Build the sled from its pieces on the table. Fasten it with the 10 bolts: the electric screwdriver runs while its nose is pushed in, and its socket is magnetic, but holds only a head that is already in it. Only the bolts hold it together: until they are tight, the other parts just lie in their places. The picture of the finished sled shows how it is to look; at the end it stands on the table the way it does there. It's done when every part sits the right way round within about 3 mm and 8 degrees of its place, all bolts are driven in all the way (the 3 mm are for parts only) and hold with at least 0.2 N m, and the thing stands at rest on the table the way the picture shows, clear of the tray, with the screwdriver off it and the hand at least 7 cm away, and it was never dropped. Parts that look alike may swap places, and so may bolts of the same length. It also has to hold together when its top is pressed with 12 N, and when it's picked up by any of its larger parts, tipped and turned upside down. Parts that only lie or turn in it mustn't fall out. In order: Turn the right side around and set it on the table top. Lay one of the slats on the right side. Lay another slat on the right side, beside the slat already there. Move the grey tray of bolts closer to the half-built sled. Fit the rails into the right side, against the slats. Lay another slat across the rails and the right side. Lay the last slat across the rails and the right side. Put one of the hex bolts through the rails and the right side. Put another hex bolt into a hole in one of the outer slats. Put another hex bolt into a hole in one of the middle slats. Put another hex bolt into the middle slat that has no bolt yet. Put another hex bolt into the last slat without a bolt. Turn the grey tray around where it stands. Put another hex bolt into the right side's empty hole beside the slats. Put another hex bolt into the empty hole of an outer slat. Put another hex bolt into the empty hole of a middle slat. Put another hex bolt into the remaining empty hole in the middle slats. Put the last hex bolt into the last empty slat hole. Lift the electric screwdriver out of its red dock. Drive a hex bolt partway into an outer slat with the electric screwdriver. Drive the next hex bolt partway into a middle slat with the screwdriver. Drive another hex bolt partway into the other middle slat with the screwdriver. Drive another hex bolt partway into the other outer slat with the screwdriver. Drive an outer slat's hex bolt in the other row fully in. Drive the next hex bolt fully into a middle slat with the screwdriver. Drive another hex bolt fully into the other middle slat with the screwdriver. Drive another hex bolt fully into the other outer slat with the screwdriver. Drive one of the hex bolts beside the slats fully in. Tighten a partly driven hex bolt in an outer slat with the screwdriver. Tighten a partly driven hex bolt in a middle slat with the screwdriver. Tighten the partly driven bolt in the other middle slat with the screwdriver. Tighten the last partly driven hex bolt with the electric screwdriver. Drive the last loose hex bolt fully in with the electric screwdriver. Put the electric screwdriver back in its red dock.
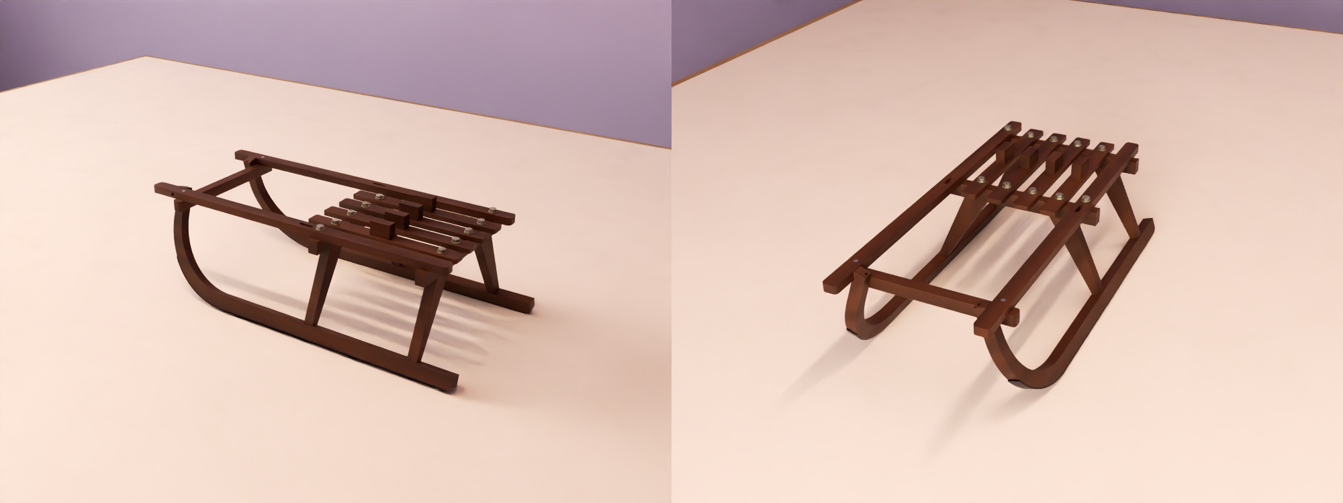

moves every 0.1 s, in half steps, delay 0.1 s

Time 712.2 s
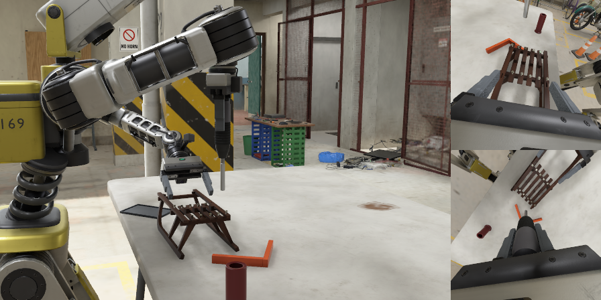C509 R502539533500600500522500598038e504489459 L482587565529553420406500466103e407535645

R498546534502474500500
R500544516502482500500
R499530504500492500500
R498514501500498500500
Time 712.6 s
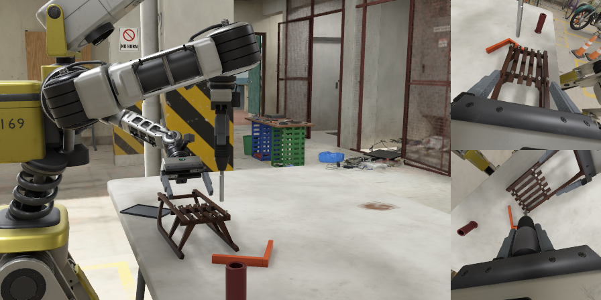C509 R502548540500600500505500600038e507494467 L482587565529553420406500466103e407535645

hold
hold
R500496498
hold
hold
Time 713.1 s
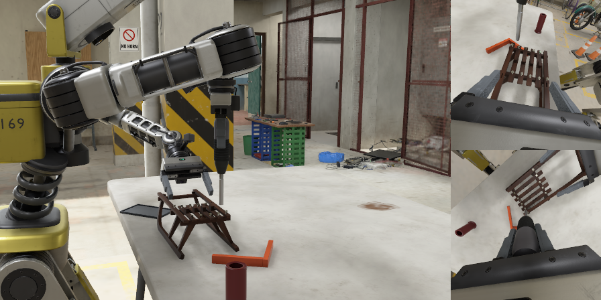C509 R502550540500600500504500600038e507495468 L482587565529553420406500466103e407535645

hold
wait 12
L500504500
L500512498
L500516498
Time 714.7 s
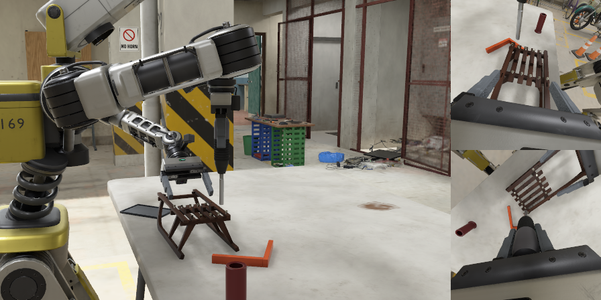C509 R502549540500600500504500600038e507495467 L482588565529553420406500466103e408535645

L500514500
L500510500
L498508500
L498508500
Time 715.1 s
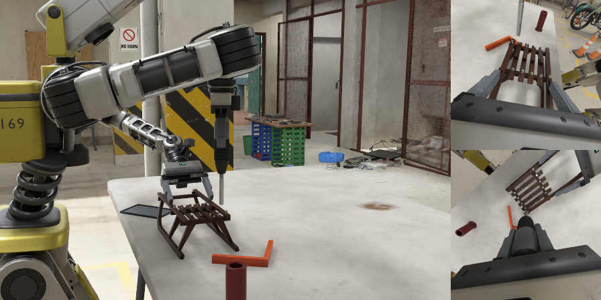C509 R502549540500600500504500600038e507495467 L482590565529553420406500466103e408536644

L500508500
L500510500
hold
hold
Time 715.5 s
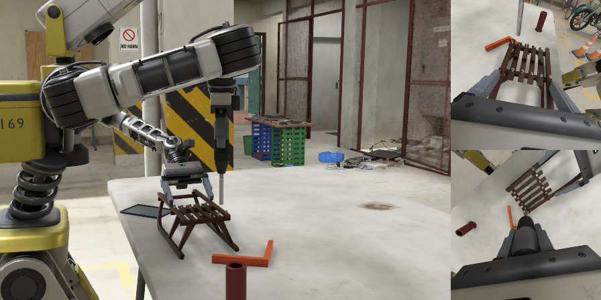C509 R502549540500600500504500600038e507495467 L482591565529552420406500466103e408537644

hold
hold
hold
hold
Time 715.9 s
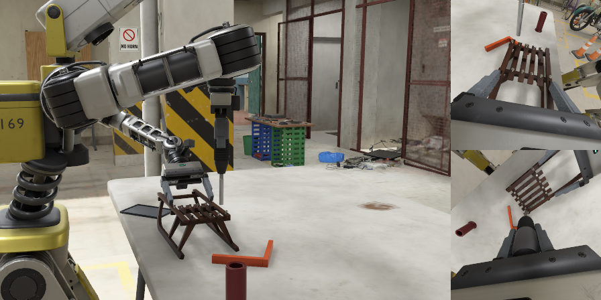C509 R502549540500600500504500600038e507495467 L482591565529552420406500466103e408537644

hold
hold
hold
hold
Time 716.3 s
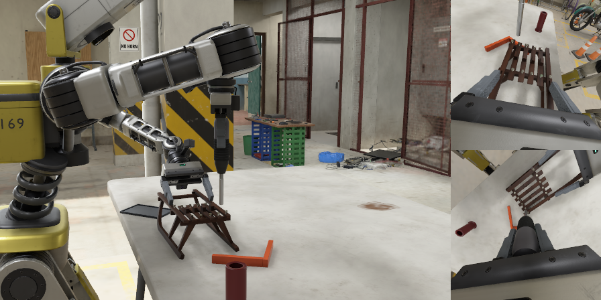C509 R502549540500600500504500600038e507495467 L482591565529552420406500466103e408537644

hold
hold
hold
hold
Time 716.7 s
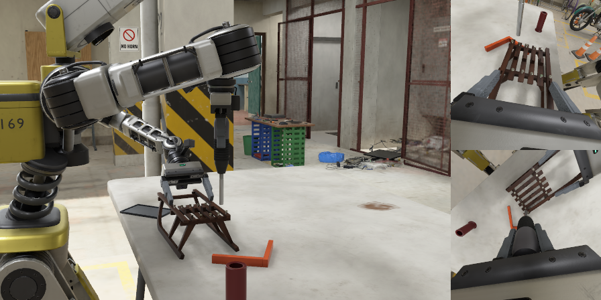C509 R502549540500600500504500600038e507495467 L482591565529552420406500466103e408537644

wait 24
R496504501
R490510500
R490514500500498498500e500498502
R494512501
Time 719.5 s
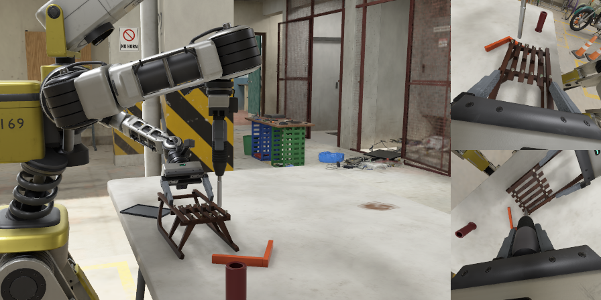C509 R500552540500600500504500600038e507496467 L482591565529552420406500466103e408537644

R496506501
hold
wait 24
R500500500
R502504500
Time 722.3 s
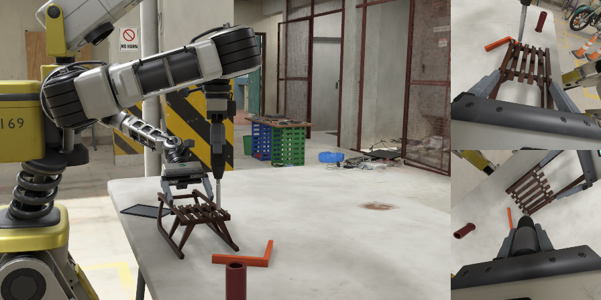C509 R500553540501600501504499600038e507496468 L482591565529552420406500466103e408537644

R502504500498500500500
R500504500
R500504500
R500504500
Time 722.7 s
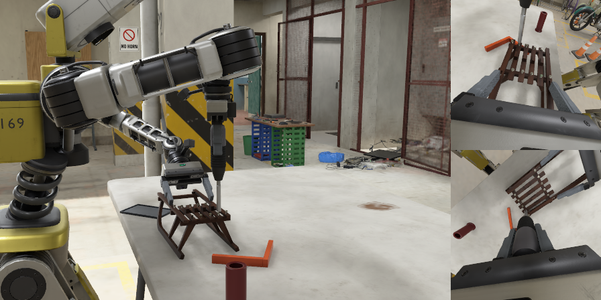C509 R500554540501600500504500600038e507496468 L482591565529552420406500466103e408537644

R500502500
R500502500
hold
R502502500
hold
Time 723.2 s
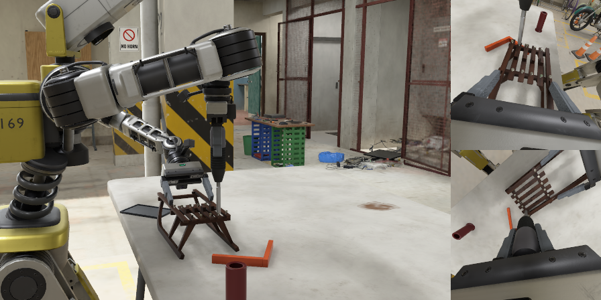C509 R500555540501600500503500600038e507497468 L482591565529552420406500466103e408537644

hold
hold
R500502500498500501500
R500504500
R500506500
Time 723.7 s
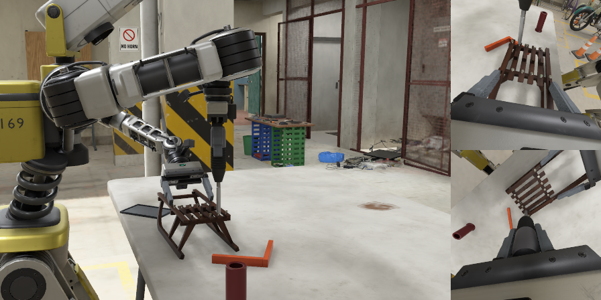C509 R500555540500600500504500600038e507497468 L482591565529552420406500466103e408537644

R500508498
R500510498
R500510500
R500510500
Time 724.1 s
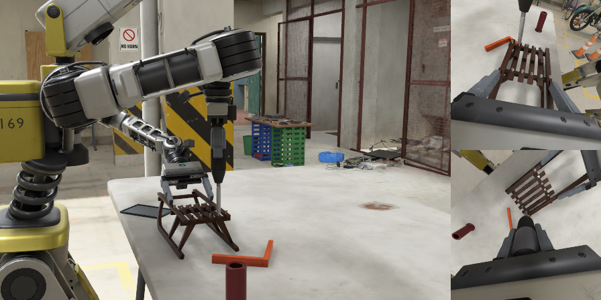C509 R500555540500600500503500600038e508497468 L482591565529552420406500466103e408537644

R500514500
R502508499
hold
hold
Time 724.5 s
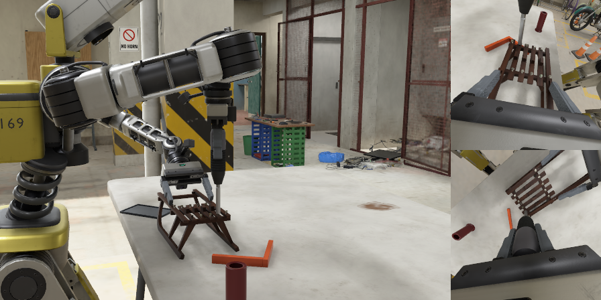C509 R500556540500600499504501600037e508498469 L482591565529552420406500466103e408537644

hold
hold
hold
hold
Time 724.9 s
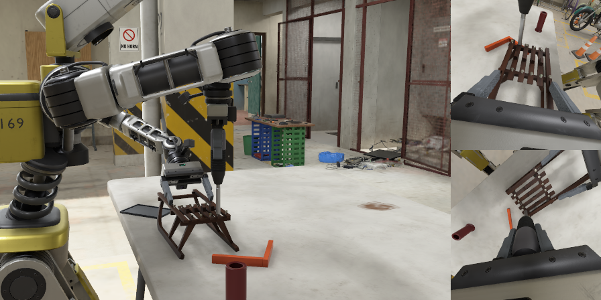C509 R500556540500600499503501600037e508498468 L482591565529552420406500466103e408537644

hold
hold
hold
hold
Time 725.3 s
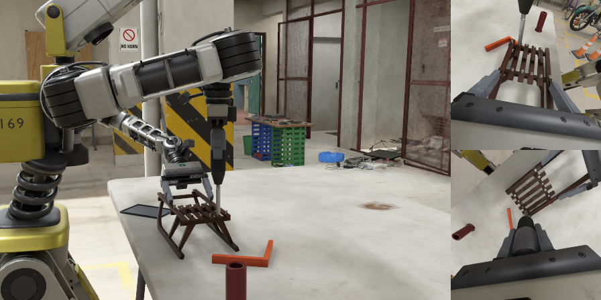C509 R500556540500600499503501600037e508498468 L482591565529552420406500466103e408537644

hold
hold
hold
hold
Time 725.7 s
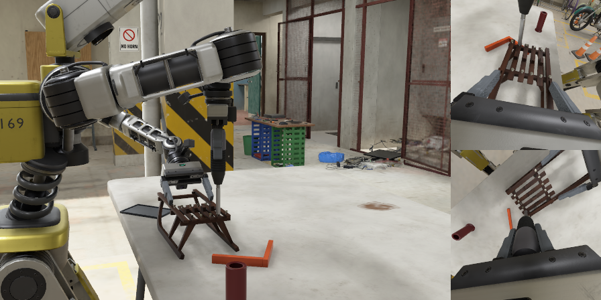C509 R500556540500600499503501600037e508498468 L482591565529552420406500466103e408537644

hold
hold
hold
hold
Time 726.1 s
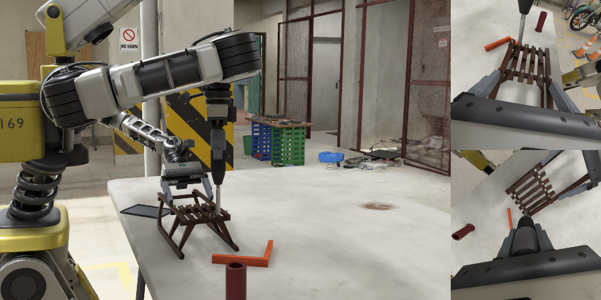C509 R500556540500600499503501600037e508498468 L482591565529552420406500466103e408537644

hold
hold
hold
hold
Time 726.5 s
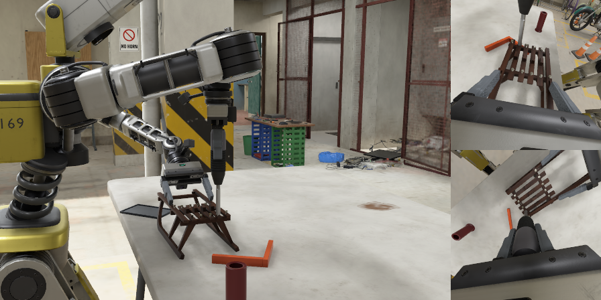C509 R500556540500600499503501600037e508498468 L482591565529552420406500466103e408537644

hold
hold
hold
hold
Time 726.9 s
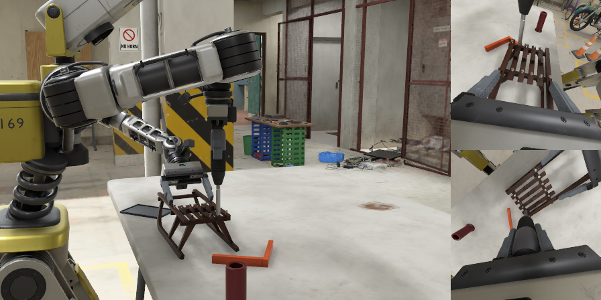C509 R500556540500600499503501600037e508498468 L482591565529552420406500466103e408537644

hold
hold
hold
hold
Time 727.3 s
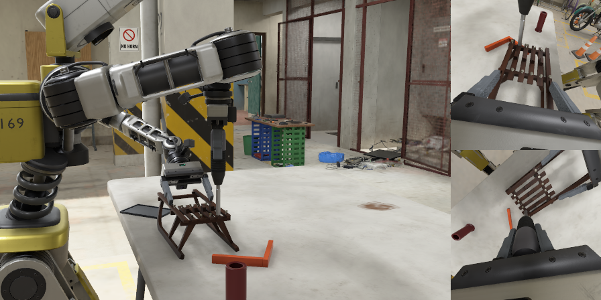C509 R500556540500600499503501600037e508498468 L482591565529552420406500466103e408537644

hold
R500496500
R500486500
R500480500
R502474500
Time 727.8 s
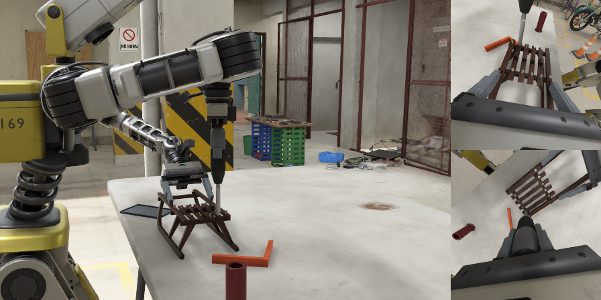C509 R500555540500600499503501600037e508497468 L482591565529552420406500466103e408537644

R492482498500500498500
R479490493502500499500
R477498492
R483504494
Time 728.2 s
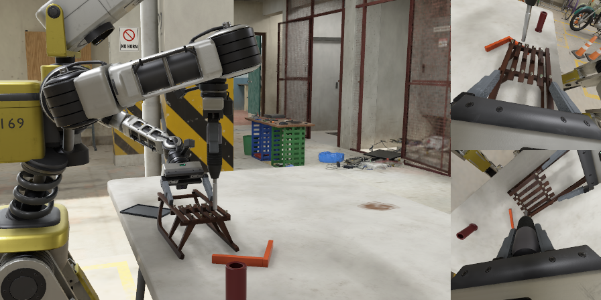C509 R497552539501600500503500600037e507496467 L482591565529552420406500466103e408537644

R491506496500502500500
hold
hold
hold
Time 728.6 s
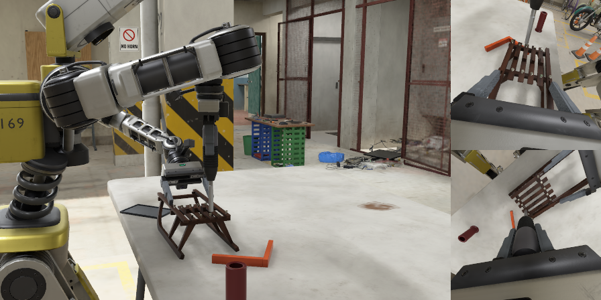C509 R495553538501600500505500600037e507496467 L482591565529552420406500466103e408537644

hold
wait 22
R500500500
R500502500
hold
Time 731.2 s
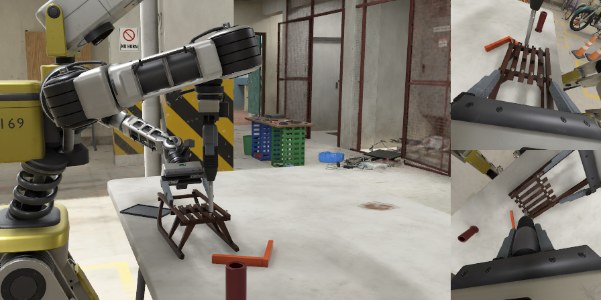C509 R495554538501600500504500600037e507496467 L482591565529552420406500466103e408537644

R500502500
R500502502
R500502500
R500502500
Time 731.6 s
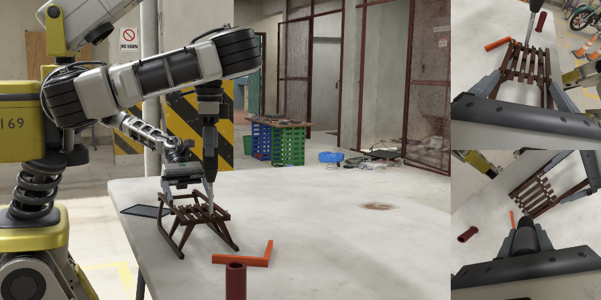C509 R495554538501600500504500600037e507496467 L482591565529552420406500466103e408537644

hold
R502502500500500502500
hold
hold
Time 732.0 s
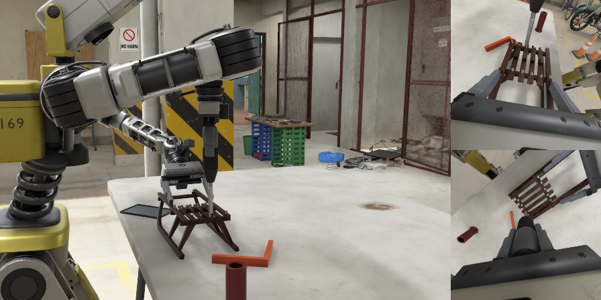C509 R495554538500600500504500600037e507497467 L482591565529552420406500466103e408537644

hold
R500502500500500502500
hold
R502502500500500502500
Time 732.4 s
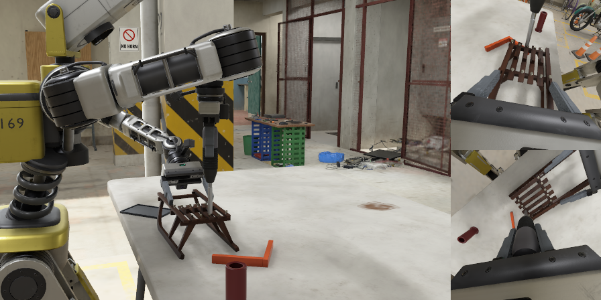C509 R495555538499600500504500600037e507497467 L482591565529552420406500466103e408537644

hold
R501502502
hold
hold
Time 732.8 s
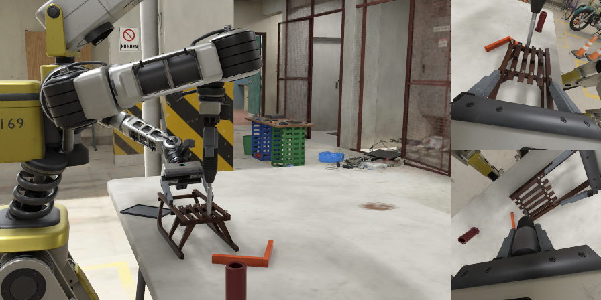C509 R495555538498600499504501600037e508497467 L482591565529552420406500466103e408537644

R502502500
hold
hold
hold
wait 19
